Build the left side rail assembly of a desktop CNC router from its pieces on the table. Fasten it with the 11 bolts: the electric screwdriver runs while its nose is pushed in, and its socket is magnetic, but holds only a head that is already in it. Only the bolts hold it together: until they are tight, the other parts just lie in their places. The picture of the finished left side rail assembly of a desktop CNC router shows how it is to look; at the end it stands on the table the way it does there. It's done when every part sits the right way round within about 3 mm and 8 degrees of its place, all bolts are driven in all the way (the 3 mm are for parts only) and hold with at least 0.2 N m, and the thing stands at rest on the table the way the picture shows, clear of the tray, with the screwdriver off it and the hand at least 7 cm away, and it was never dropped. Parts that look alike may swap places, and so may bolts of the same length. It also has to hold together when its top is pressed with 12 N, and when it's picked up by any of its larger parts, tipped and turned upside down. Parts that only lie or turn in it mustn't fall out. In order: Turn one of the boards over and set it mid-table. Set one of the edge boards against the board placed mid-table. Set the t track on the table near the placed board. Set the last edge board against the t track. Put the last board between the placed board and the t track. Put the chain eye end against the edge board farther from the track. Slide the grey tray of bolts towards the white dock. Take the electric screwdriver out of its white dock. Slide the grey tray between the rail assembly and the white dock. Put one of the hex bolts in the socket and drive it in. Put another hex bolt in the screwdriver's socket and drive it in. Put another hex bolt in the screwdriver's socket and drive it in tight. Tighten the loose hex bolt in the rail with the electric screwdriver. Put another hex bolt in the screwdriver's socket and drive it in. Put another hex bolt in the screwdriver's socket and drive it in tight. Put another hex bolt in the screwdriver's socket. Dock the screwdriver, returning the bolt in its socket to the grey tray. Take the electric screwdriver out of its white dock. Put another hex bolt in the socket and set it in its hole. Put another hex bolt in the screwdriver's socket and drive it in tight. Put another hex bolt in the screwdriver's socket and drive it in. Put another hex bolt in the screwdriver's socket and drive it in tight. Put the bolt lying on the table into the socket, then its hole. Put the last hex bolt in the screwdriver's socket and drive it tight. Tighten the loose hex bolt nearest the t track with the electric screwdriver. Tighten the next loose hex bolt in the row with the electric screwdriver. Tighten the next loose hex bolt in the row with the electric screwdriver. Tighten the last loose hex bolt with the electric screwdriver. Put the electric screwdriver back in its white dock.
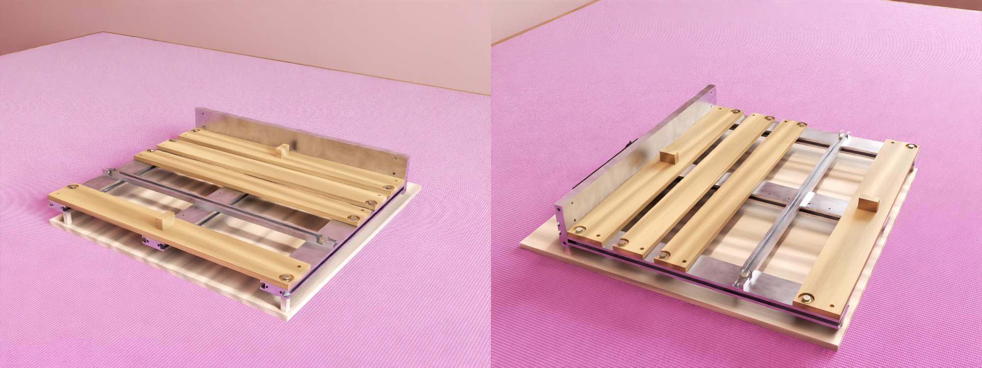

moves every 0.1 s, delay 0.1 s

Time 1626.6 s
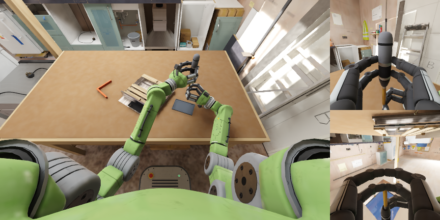C558 R535631375425490566434500425000t518494630i518505630m482507630r482494630e555632262 L534596371575496566566502425023t518519646i518480646m482480646r482519645e458622264 E500558

Li501544472m501544473r501459475
L499502499i501544472m501544473r501459475
L499501499i501544472m501544472r501459475
L499500499i501544472m501544472r501459475
L499499499i501544472m501544472r501459475
